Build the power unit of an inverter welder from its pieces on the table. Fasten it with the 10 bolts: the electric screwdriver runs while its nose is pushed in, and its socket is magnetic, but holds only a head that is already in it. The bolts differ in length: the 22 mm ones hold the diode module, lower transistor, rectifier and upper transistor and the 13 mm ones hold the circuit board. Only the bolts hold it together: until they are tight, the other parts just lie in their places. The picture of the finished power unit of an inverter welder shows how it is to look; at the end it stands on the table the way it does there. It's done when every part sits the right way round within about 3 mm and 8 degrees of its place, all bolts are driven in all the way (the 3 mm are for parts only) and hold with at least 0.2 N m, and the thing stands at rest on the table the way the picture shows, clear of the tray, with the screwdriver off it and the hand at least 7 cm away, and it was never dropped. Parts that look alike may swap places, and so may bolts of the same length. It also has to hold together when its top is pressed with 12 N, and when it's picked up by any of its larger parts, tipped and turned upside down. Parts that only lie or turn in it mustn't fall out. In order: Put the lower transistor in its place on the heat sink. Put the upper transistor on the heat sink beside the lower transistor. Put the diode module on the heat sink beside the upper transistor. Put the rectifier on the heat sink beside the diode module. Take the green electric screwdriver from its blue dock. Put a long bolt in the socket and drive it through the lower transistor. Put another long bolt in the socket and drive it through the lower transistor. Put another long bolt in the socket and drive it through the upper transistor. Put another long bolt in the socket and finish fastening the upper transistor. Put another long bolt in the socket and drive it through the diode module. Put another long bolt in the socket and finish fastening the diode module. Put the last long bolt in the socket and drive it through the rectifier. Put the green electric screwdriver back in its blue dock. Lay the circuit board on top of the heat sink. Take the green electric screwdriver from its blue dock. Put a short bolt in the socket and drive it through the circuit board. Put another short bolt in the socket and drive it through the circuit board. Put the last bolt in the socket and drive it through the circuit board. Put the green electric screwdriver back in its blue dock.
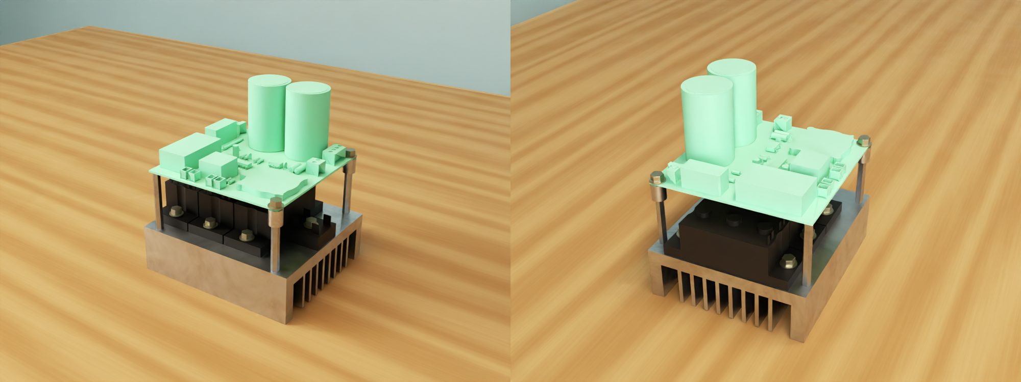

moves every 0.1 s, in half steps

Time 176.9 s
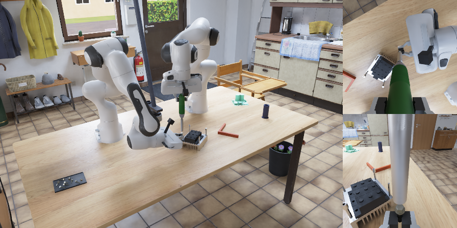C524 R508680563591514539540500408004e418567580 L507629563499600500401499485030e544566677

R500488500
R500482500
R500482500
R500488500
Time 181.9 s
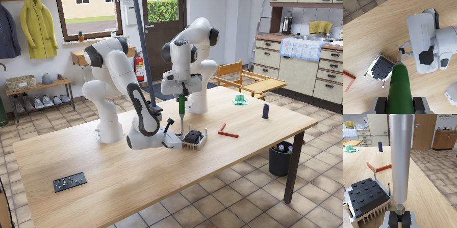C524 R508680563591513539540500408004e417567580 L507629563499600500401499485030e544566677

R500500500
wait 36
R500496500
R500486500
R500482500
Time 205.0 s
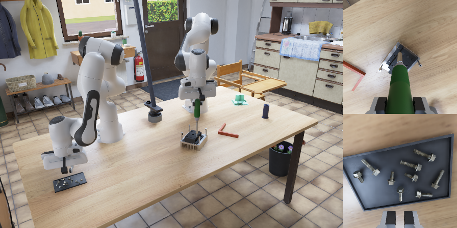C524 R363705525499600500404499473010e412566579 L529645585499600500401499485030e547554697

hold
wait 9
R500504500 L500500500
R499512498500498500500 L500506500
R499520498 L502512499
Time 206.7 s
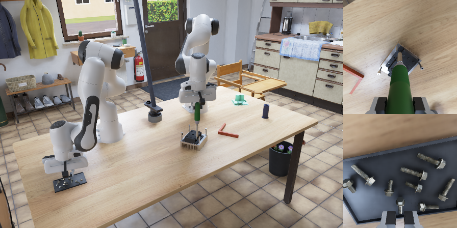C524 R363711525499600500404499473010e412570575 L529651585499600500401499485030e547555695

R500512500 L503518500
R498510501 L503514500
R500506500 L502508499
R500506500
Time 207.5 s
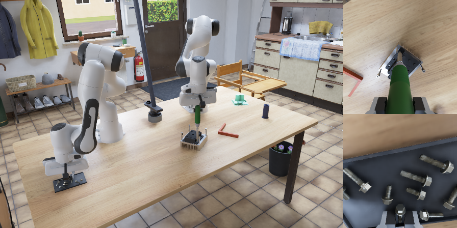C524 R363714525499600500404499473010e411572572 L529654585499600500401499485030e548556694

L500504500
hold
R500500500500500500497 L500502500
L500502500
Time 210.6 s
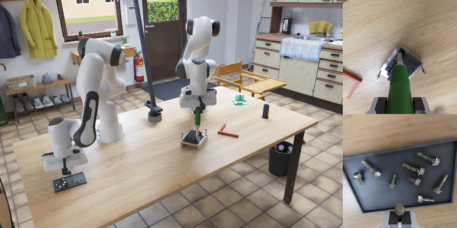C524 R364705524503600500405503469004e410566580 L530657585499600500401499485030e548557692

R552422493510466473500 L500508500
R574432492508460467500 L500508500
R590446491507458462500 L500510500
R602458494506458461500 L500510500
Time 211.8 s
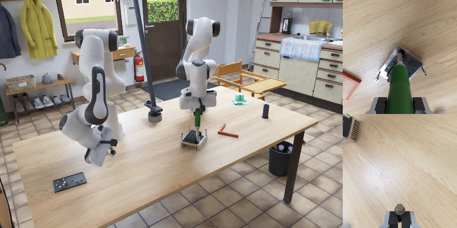C524 R425681528563573527481549415004e405556595 L529659585499600500401499485030e548557691

R602492534490480463500
R602490534487480462500
R601494535487482462500
R601496542488484464500
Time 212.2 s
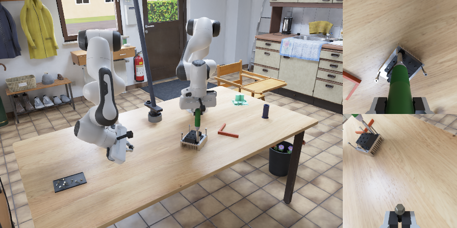C524 R447679536576557532507542410004e408557595 L530659585499600500401499485030e548557691

R600500548488484464500
R597500547487486465500 L501510502
R595502547486490468500
R596502549486492468500
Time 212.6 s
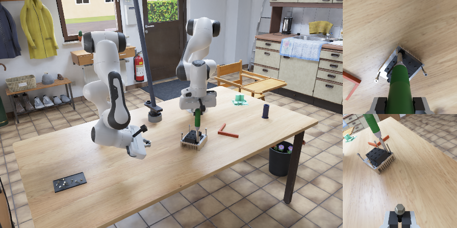C524 R468679546584540536526529408004e414559593 L530659585499600500401499485030e548557691

R598504552486492468500
R598504552487492470500e544518492 L500510500
R596502549489494471500
R594502543490496473500 L501510502
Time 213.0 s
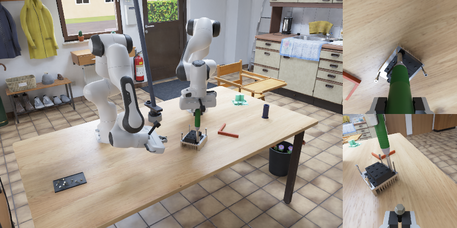C524 R488680557589525539537513408004e423562592 L529659585499600500401499485030e549557691

R588502534489498476500 L501510502
R576502528491498482500
R559502519493500488500 L500510500
R540502510497500492500
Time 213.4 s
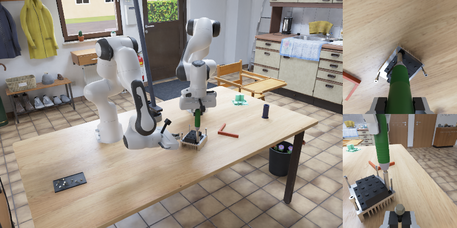C524 R505680563591515540540501408004e429566591 L529660585499600500401499485030e549557691

R524502505
R510500503 L501510502
hold
L500510503
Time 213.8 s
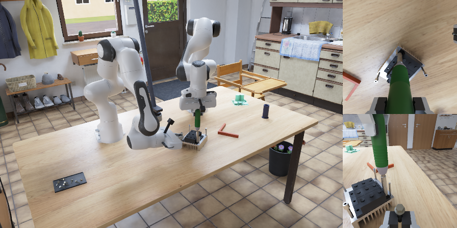C524 R508680564591513539540501408004e431566590 L529660585499600500401499485030e549557691

hold
L500510500
hold
L501512502
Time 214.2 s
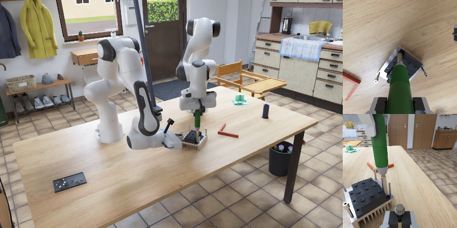C524 R508680564591513539540501408004e431566590 L529660585499600500401500485030e549557690

hold
hold
hold
hold
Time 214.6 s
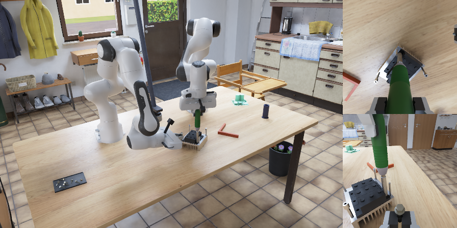C524 R507680564591513539540501408004e431566590 L529660585499600500401499484030e549557690

hold
hold
hold
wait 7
L501504502
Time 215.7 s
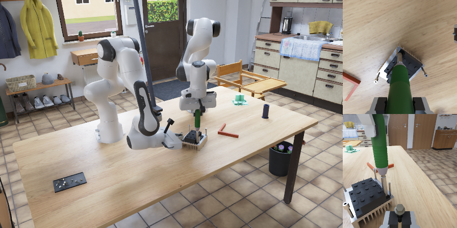C524 R508680564591513539540501408004e431566590 L529660585499600500401499485030e549557690

L501498502
L501488502
L501478502
L500456500
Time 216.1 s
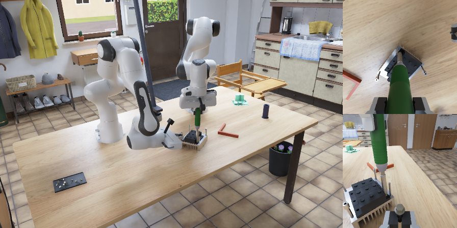C524 R508680564591513539540501408004e431566590 L530657585499600500401499485030e548557692

L499442498
L496440498
L498440497
L490428490
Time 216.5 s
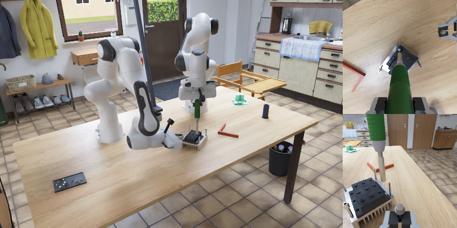C524 R508680564591513539540501408004e431566590 L529646585499600500401499485030e547555697

L480416480
L465414466
L453424453
R502500499499500498500 L441438444500500500500
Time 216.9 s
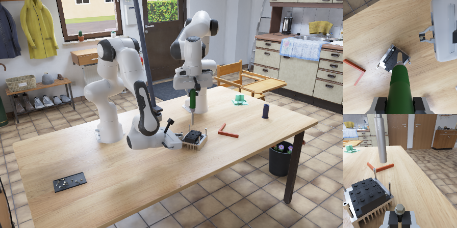C524 R508680564591514539540500408004e431566590 L521627576500600500401500485030e546556694

L435452439
L439476441
L445500446
L463522463497500500500
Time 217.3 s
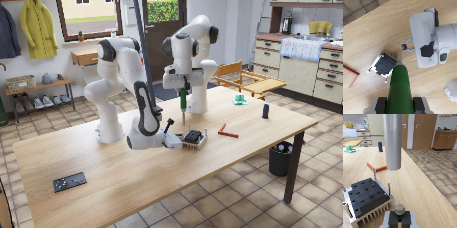C524 R508680564591513539540500408004e431567590 L508623564500600500401500485030e545563680

L482534483
L496532495
L502524499
L502510499
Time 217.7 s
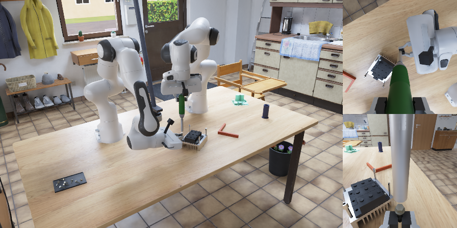C524 R508680563591513539540500408004e431567590 L507629563500600499401500485030e544565677

L502502499
hold
L501498502
hold
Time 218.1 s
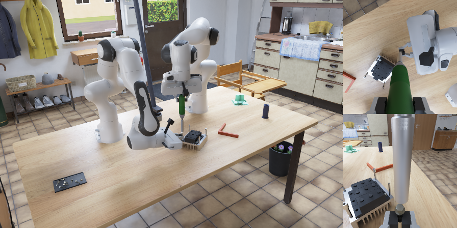C524 R508680564591513539540500408004e431567590 L507630563500600499401500485030e544565677

hold
hold
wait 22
R500494500
R503486500
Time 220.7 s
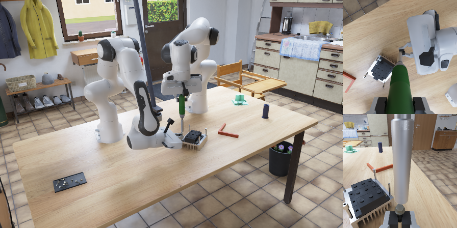C524 R508679564591513539540500408004e431566590 L507630563500600499401500485030e544565677

R504482499
R502484499
R499488498
R500488500
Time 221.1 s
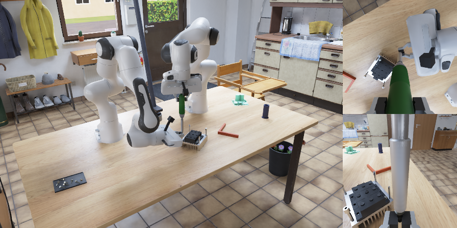C524 R508676563591513539540500408004e429565592 L507629563500600499401500485030e544565677

R502486499
R502486499 L500504500500500500500
R500488500
hold
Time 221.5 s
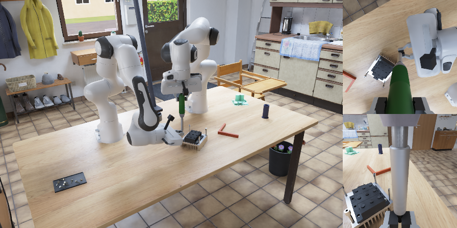C524 R508675563591513539540500408004e428563593 L507629563500600499401500485030e544565677

R499496498
hold
R502496499
R504496502
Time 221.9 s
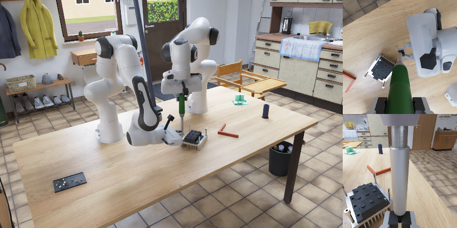C524 R508674563591513539540500408004e428563593 L507628563500600499401500485030e544565678

hold
R500496503 L500508500
hold
R497498500
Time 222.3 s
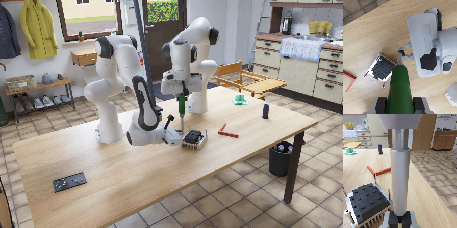C524 R508674564591513539539500408004e428563593 L507629563500600499401500485030e544565677

R497500500
R499502498
R502504499
R502506499
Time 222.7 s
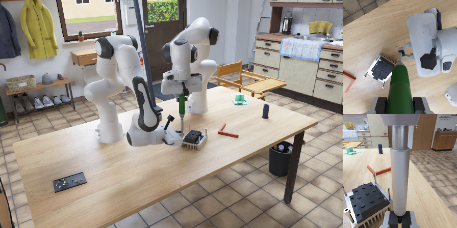C524 R508675563591513539540500408004e428564593 L507629563500600499401500485030e544565677

R500504500
hold
hold
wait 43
R500500500500500500514
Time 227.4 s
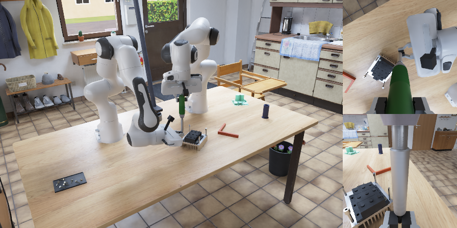C524 R508676563591513539540500408004e428564592 L507630563500600499401500485030e544565677

R500500500500500500509
hold
hold
R497500500
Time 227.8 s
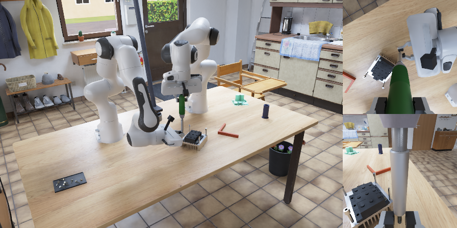C524 R508676563591513539540500408013e428564592 L507630563500600499401500485030e544565677

R486500495
R474500489
R462498483
R453496480498498501500 L500496503
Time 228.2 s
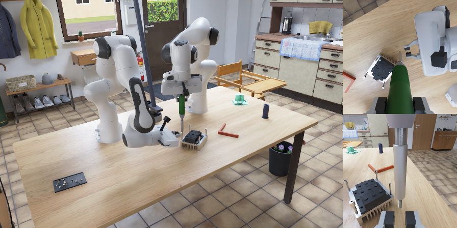C524 R502675561591513539540500408013e427564592 L507630563500600499401500485030e544565677

R434496472495500504500 L502496513
R419496465494500505500 L504494529
R406496460492498506500 L507494552
R401496461489496508500 L509494576
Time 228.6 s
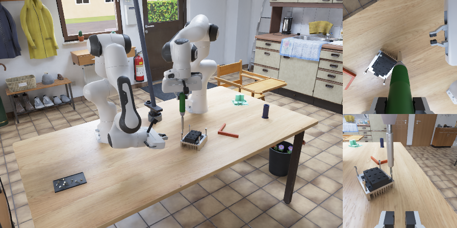C524 R484674553590519539540496409013e420561591 L508629572500600499401499485030e544561684

R399494461487496510500 L513500592
R397494462487496510503 L514512596
R397492459486496511500 L511534589
R397492459484496512500 L508550568
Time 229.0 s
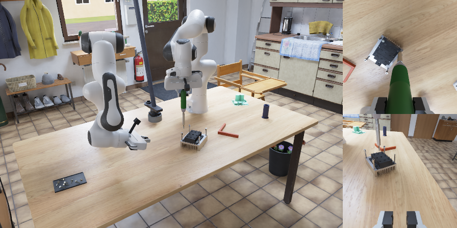C524 R461673545587530538543490410016e411559592 L511634591500600498401499485030e542553703

R397494459481494511496 L507558540
R399500461481494514500 L505556514
R401500461479492515500e482496503 L504554505
R403500460478492517500 L501544502
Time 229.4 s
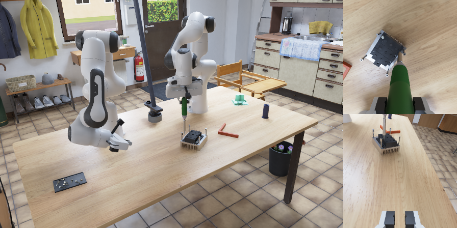C524 R442672537583542537548482414012e405557593 L512645594500600499401500485030e542553703

R401500461477490519500 L500530500
R399498461477488519500 L500520500
R397498462475486521503
R395502463472486523500
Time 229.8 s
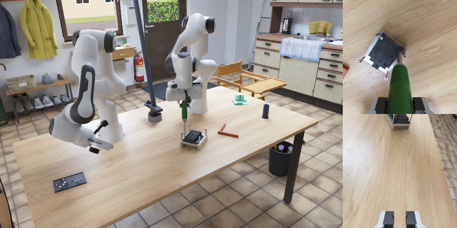C524 R420672529573559535558475422014e401556594 L512651594500600499401500485030e543553701

R397502465471484524497
R396504467470482527495 L500498500
R396506470470480530500
R393510470471478531500
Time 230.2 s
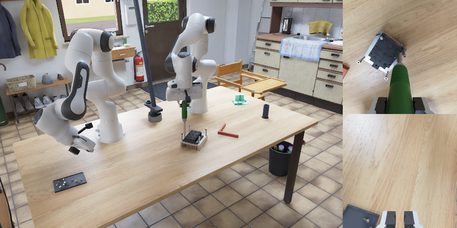C524 R395673521553580527574472439010e398555595 L512650594500600499401500485030e542553701

R393512470469474533500
R395518469469472535500
R397526469470470540500
R400538472472466543500
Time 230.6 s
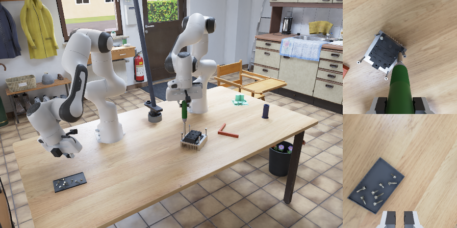C524 R375676515529594518589480459010e397556595 L512650594500600499401500485030e542553701

R406554477473466545500
R418568484477468542500e527524453
R439580488480472537500
R458584494485478531500
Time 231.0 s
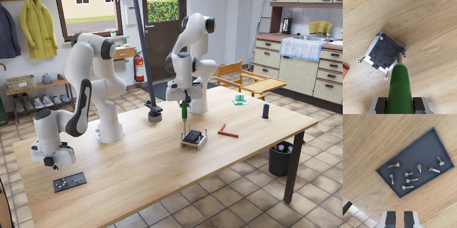C524 R356692511495600504599505486010e401561585 L512650594500600499401500485030e542553701

R476576501491486519500
R487560502496492511500
R494540502
R498526501
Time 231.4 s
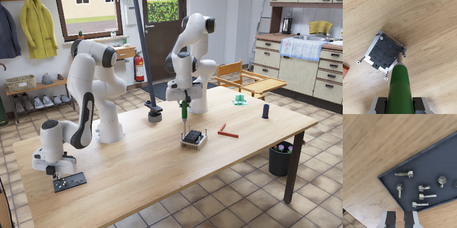C524 R353703512488599501599512491010e403568575 L512650594500600499401500485030e542553701

R498510501
hold
R500500500
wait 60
R498504501499502496500 L500502500
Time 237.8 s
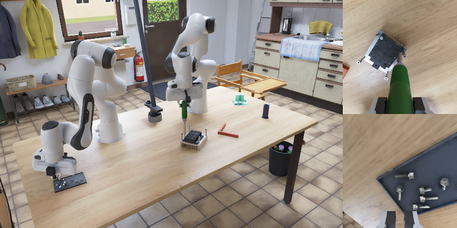C524 R353704512488599501599512491010e403569574 L512650594500600499401500485030e542553701

R496510501498502487500 L498508501
R496518501498502484500 L498510501
R497522500498502487500 L500510500
R500520500498502491500 L502508499
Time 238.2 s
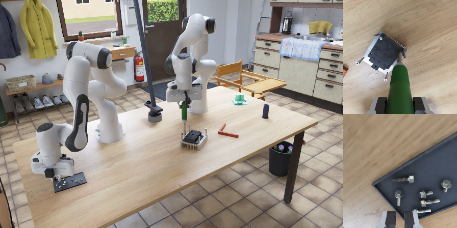C524 R353707512497600500599503489010e397570573 L512652594500600499401500485030e543553700

R499514498 L501506502
R502510499 L501502502
R501508502 L500502500
R498506501 L499502498
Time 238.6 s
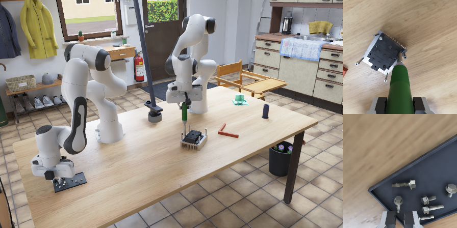C524 R352710512499600499599501488010e396571571 L512654595500600499401500485030e543554700

R500508500 L500502500
R500508500 L500502500
R500506500 L500502500
R500504500 L500504500
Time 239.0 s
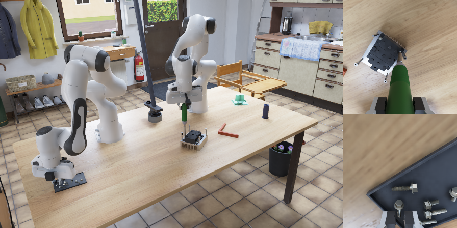C524 R352712512499600499599501488010e396572570 L512655595500600499401500485030e543554699

R500504500 L500504500
R501502502
R501502504
R500500507
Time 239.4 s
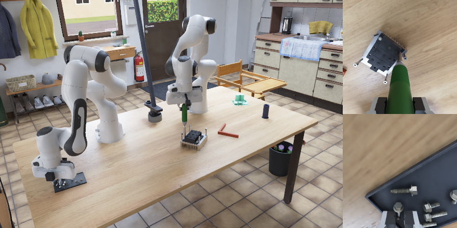C524 R353712513499600499599501488010e396573570 L512656595500600499401500485030e543554699

R499500508
R500500507
R502500509
R502500509
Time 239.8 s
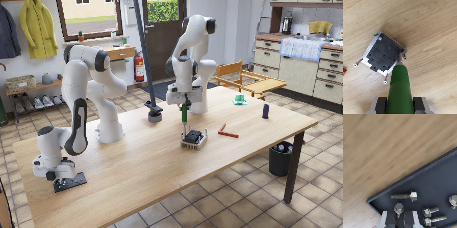C524 R353713514499600499599501488010e395572570 L512655595500600499401500485030e543554699

R500500507
R500500507
R501500504
R500502503
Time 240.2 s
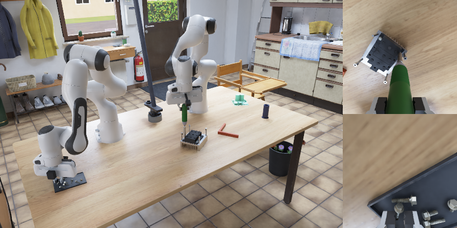C524 R353712516499600499599501488010e395572571 L512655595500600499401500485030e543554699

R500504500
hold
R502504499
hold
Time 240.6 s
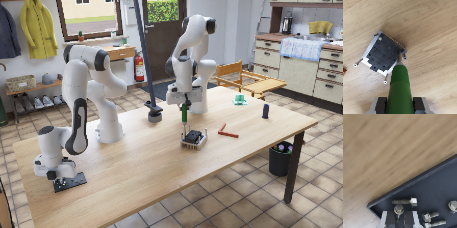C524 R353713516499600499599501488010e395572570 L512655595500600499401500485030e543554699

hold
R500500500500500500497
hold
hold
